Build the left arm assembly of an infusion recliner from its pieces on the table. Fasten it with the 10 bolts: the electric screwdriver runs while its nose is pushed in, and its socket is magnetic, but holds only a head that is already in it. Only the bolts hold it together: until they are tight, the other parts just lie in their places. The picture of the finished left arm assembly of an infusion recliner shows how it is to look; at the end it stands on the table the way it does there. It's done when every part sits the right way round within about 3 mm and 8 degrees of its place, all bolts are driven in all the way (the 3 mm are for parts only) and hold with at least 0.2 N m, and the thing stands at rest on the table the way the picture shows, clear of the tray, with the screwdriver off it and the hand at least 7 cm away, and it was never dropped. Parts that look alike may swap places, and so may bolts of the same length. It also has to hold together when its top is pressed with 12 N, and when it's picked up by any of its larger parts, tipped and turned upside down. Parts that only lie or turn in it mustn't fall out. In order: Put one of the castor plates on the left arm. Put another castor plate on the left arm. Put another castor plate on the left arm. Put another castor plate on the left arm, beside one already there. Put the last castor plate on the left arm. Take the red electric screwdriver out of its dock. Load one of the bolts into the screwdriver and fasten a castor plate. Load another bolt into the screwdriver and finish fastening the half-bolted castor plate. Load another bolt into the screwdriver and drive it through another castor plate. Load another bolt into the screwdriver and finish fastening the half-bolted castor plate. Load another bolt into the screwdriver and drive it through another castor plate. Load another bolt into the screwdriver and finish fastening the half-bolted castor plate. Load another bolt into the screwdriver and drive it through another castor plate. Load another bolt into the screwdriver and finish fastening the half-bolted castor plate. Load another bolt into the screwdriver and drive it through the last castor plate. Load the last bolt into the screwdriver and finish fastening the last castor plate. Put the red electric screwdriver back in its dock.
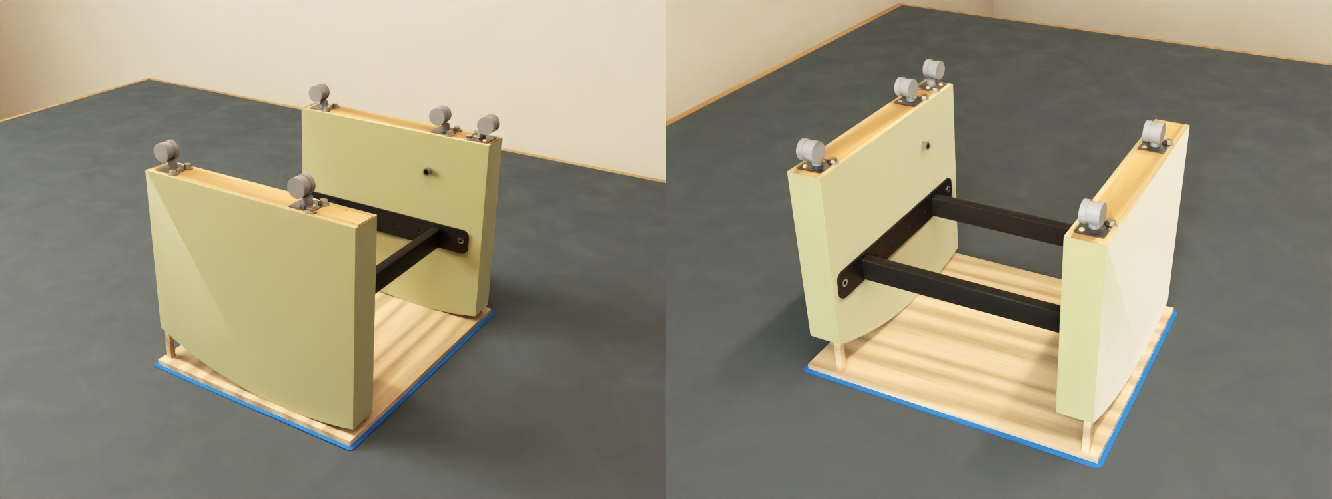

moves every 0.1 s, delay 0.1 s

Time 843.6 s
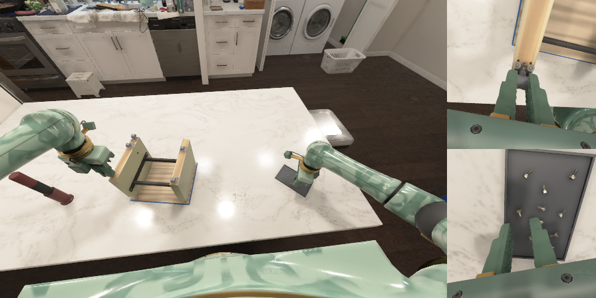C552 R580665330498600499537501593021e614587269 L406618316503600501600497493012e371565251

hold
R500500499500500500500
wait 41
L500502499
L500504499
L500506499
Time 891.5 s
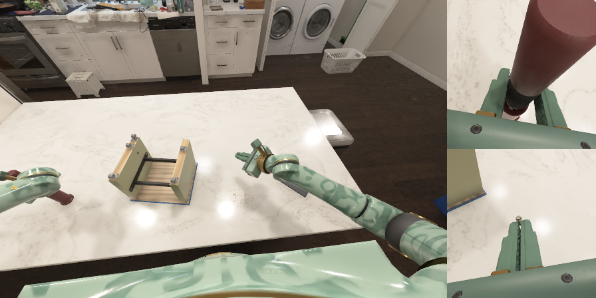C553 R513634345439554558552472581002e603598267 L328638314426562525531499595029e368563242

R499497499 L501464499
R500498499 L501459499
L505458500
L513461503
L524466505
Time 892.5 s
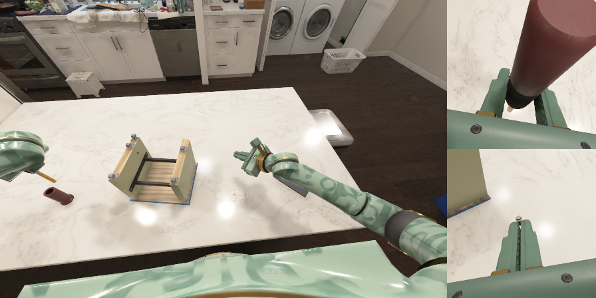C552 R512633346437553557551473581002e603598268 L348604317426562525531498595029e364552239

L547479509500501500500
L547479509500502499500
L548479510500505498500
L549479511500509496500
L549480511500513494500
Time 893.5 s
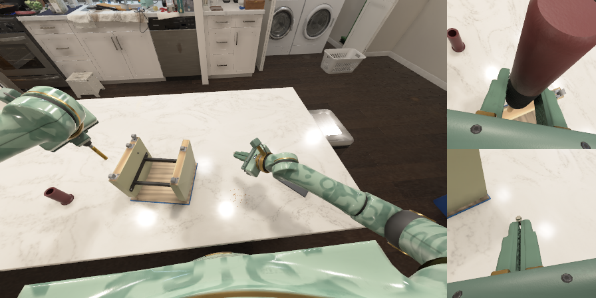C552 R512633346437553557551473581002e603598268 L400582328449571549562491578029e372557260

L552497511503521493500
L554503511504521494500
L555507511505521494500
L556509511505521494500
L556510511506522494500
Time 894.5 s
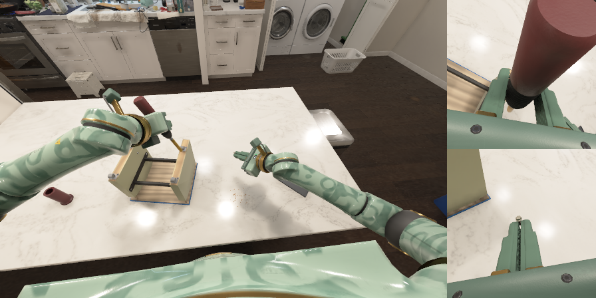C553 R512633345437553557551473581002e603598268 L458587341514563576594467509029e388574272

L555508507510519495500
L556509506511520495500
L551510505511518495500
L545511504510515496500e517510505
L536511503507511497500
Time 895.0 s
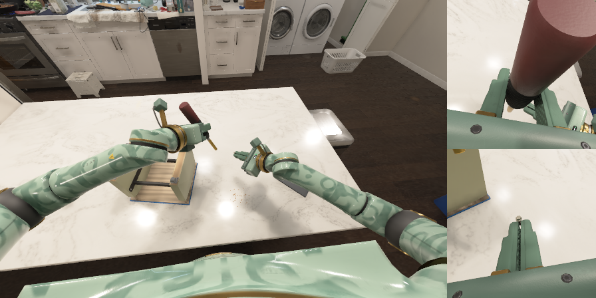C553 R512633345437553557551473581002e603598268 L487592345546546576587462469029e398583275

L524512502504507498500
L515512501502504499500
L508509500
L504504499
hold
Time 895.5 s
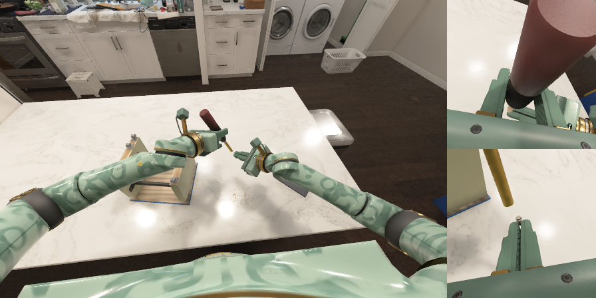C553 R512633345437553557551473581002e603598268 L499599347556539573582463456029e404587276

hold
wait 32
R499497499
R498495498
R497495497
R497495497
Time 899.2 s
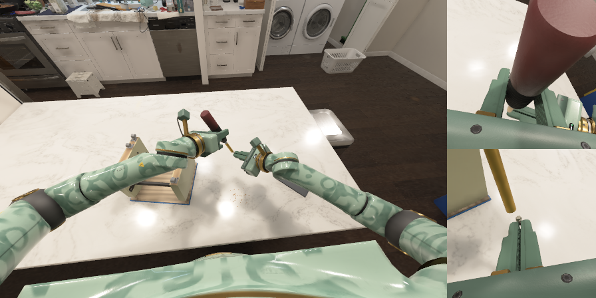C553 R512632345437553557551473581002e603598268 L499599347557539573582462456029e404587276

R498493497
R498493498
R499495499
R498497499
R498498499501502501500
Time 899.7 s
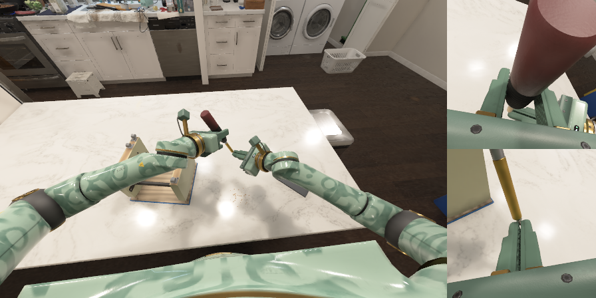C552 R511629344437553557551473581002e602598268 L499599347557539573582462456029e404587276

R498498498502504501500
R499497498504506501500
R500497499504508501500
R500497500504509500500
R500498501505510501500 L500501500501500500500
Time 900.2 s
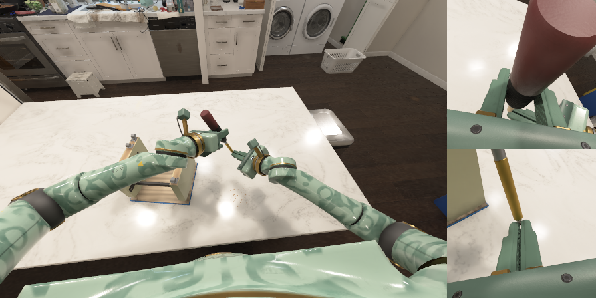C552 R510629344443550565559470575002e598603262 L499599347557539572582462456029e404587276

R499498501507512501500
R499498500507514501500
R499498499507515501500
R500498499508515501500
R500498499508515501500
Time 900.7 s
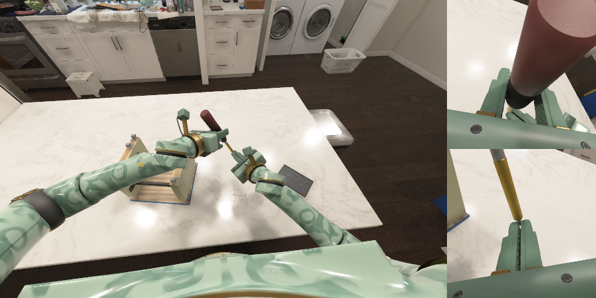C552 R510629344460542581575464555002e582613247 L499599347557539573582463456029e404587276

R500498499507514500500
R500498499506512500500
R500498499505510501500
R499498499504506501500
R499498500502502500500
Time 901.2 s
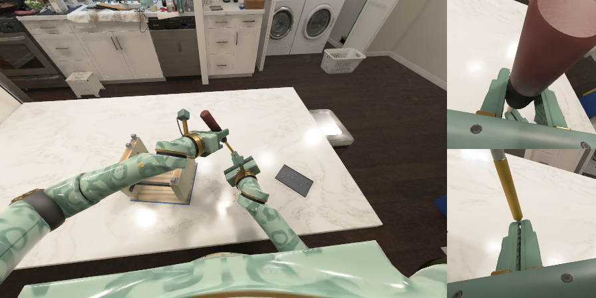C552 R511629344482532593586459531002e562616233 L499599347557538573581462456029e404587276

hold
R500498499
hold
hold
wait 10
Re508500506
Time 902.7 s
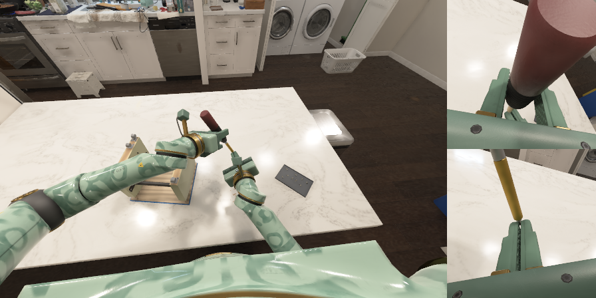C552 R511629344483531594587459529002e561616233 L499599347557538573581462456029e404587276

Re522500518
R500498500e532499528
Re533496532
Re531493534
Re528490536
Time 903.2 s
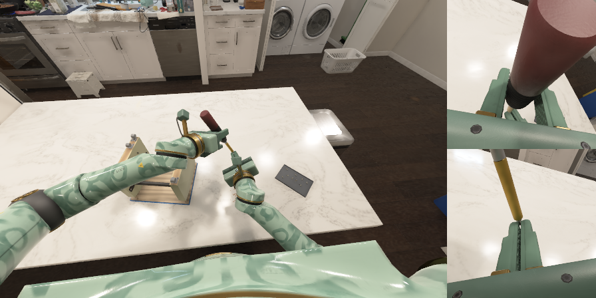C553 R510628344484530594587459528002e572615243 L499599347557538573581462456029e404587276

Re525488537
R500499500501501500500e517489531
R500499499503505501500
R500498499504508501500
R500498500505511500500e479507494
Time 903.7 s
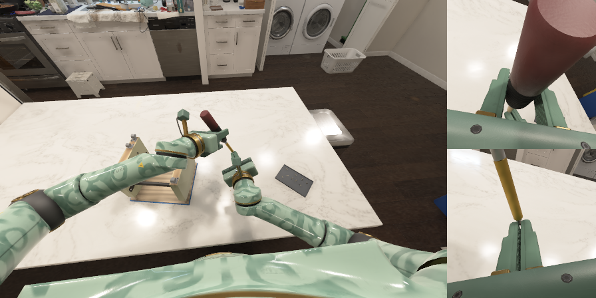C553 R510629344487529595588459525002e581611258 L499599346557538573582462456029e404587276

R500498500506512500500
R500499500507513500500
R500498499507513501500
R500499499506513501500
R500499499506514501500
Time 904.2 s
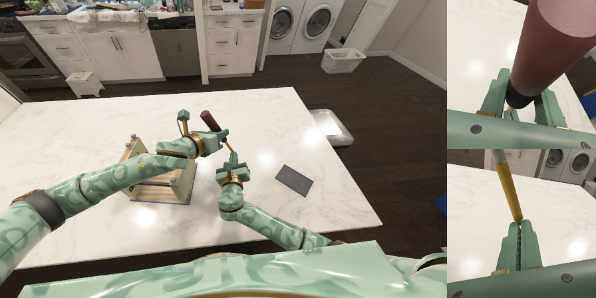C553 R511628344509518598591458499002e568615254 L499599347557538573582462456029e404587276

R500500499506514500500
R500499499506513500500
R500499500506512501500
R500499500505510501500
R501499499502506500500
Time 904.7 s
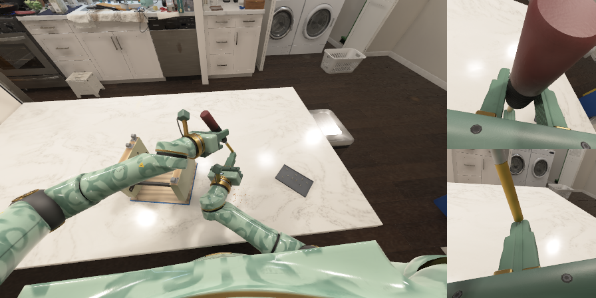C552 R511628344533507594588461472000e551615252 L499599347557538573581462456029e405587276

hold
hold
hold
R500500500
hold
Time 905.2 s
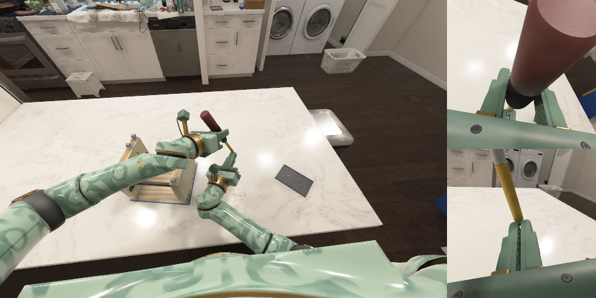C552 R511628344538506592586462467002e548614252 L499599347557538573581462456029e404587276

hold
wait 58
R500499499500500500514
R500500499500500500510
hold
hold
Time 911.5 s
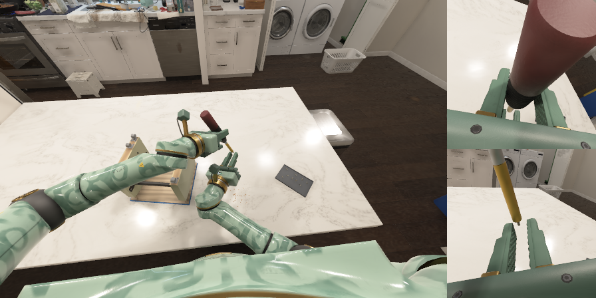C552 R511628344538506592586462467012e548614252 L499599347557538573582463456029e404587276

hold
L500497499
L499496499
R500500497 L497493500
R499502493 L495490500
R498503490e502500498 L495489499
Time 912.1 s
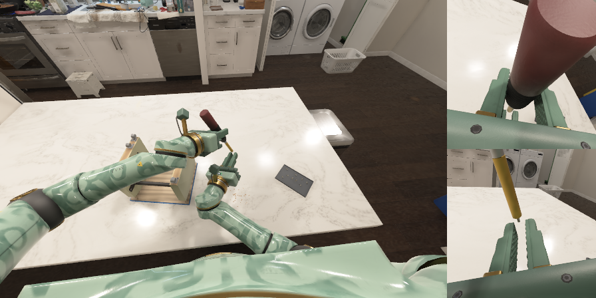C553 R511629344538506592586462467012e548614252 L498598347557538573582463456029e404587276

R498504489 L495488498
R499503491 L496490499
R499502493 L497493500
R499501496
R499501498 L500497499
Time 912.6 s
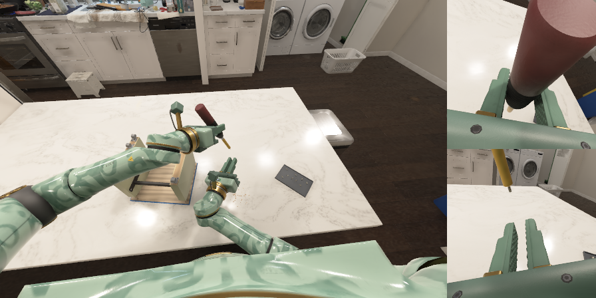C552 R510631339538506592586462467012e548615250 L496593347557539573582463456029e401584277

L500498499
hold
hold
hold
hold
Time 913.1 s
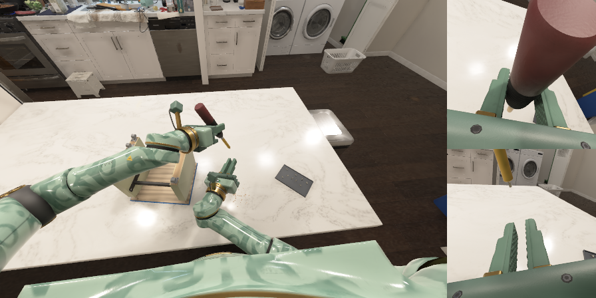C552 R509631338538506592586462467012e548615250 L496593346557538573582463456029e401584277

hold
Le504508496
Le511522487
Le518531481
Le523532478
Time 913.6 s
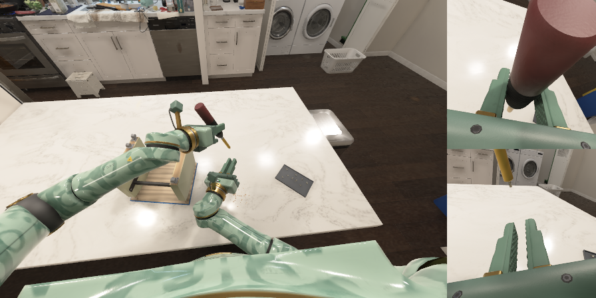C553 R509631338538506592586462467012e548615249 L496593346557539573582463456029e403588274

Le528532477
Le532530477
Le536528477
Le538524477
Le527514485
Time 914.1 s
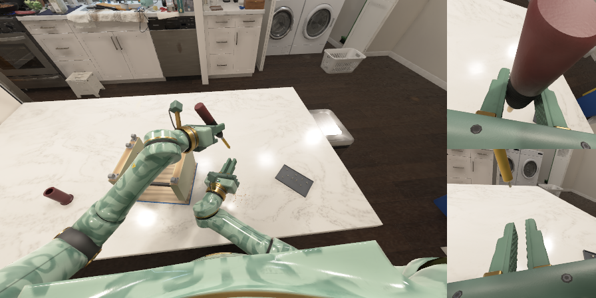C552 R509631338538506592586462467012e548615249 L496593346557539572582463456029e419605262

hold
hold
hold
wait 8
R501500499
R505501500498498502500 L496498498
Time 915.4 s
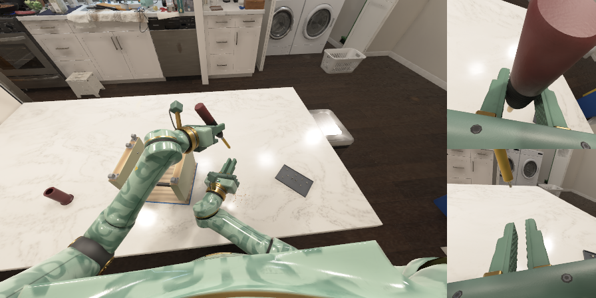C552 R509631338538506592586462467012e548615250 L496593346557538573582463456029e426608258

R511504500496496504507 L490497496500501502500
R520508500492494507500e533503496 L481495494500502503500
R528511500487491510510 L471492492501503504500
R535514500484489513500 L463491490501505506500
R541516500482489515500 L458490488500505507500
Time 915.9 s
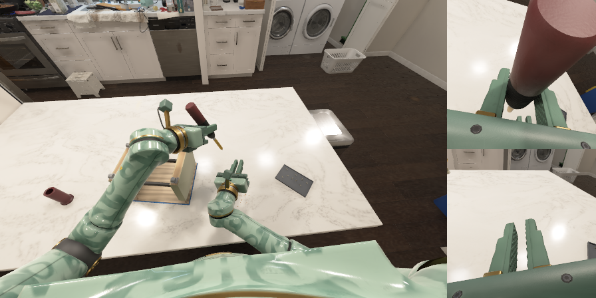C553 R518635339528521594593468480012e562616247 L488591344557540571582466454029e417606257

R542516500481491516500e559488496 L456490488500505507500
R542515499480493516500 L455490488501505506500
R543516498479496515500e552480503 L454489488501506506500
R543516497479498514500 L455488487500506507500
R545516498478501512500 L455490488500506507500e462469479
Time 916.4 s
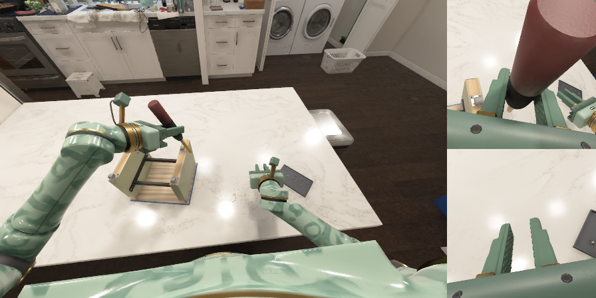C552 R541644338502558581600494502022e594609245 L463586337559547566580477445029e391594251

R546516498477503510500 L454493488501506506500
R546516497476505508500 L454497488501506506500
R546515496475506505500 L454499488501505506500
R548515495473507502500 L453501488501505506500e478470470
R548515494472507500500 L453502487500506506500
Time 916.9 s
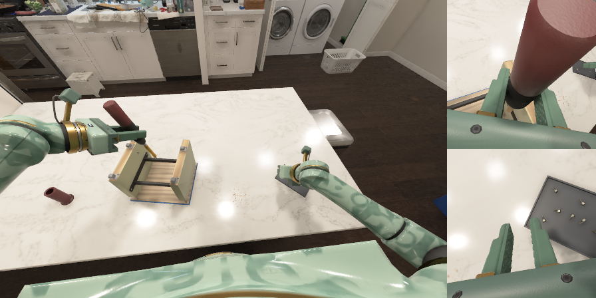C552 R566653337492586550599512495022e613595252 L439583331560553560576487436029e373576237

R545515493473507499500 L454503487500506506500e487474474
R540515494476506497500 L455502487501506506500
R531515495481504497500 L459504488501506506500
R520514496487502498500 L466506491500505505500
R511512498493501498500 L476510494500503503500
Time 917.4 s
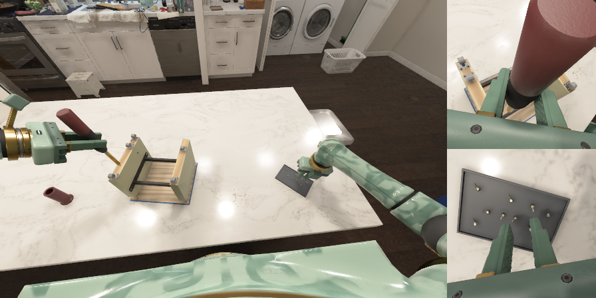C552 R588661334497600508598504480022e615589264 L414585323560559554569496428029e366564223

R504509499 L485511495
L492509497500500501500
R500501499500500500500 L498506499
L500503500
hold
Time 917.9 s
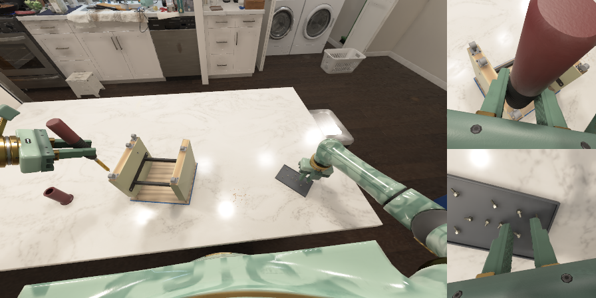C552 R591665333499600501598502479022e613590266 L407590321560561552567498426029e367566221

hold
hold
hold
hold
hold
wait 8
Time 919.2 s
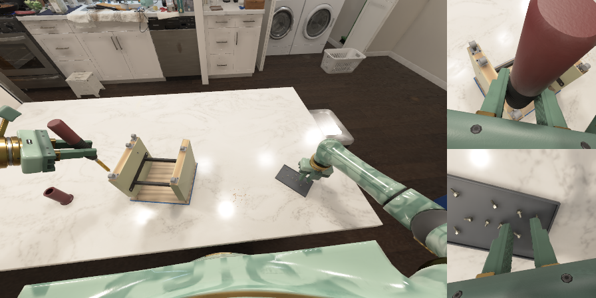C552 R591665333499600501598502479022e613590266 L407590321560561552567498426029e368566220

hold
hold
hold
hold
hold
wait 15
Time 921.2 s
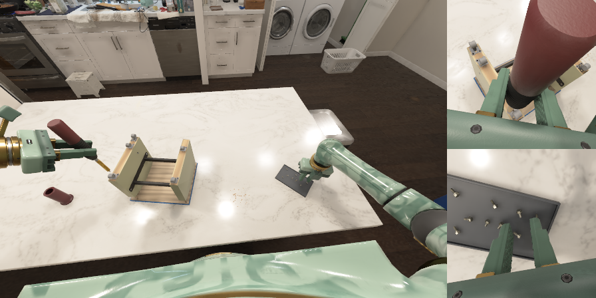C552 R591665333499600501598502479022e613590266 L407590321560561552567498426029e368566220

hold
hold
hold
hold
hold
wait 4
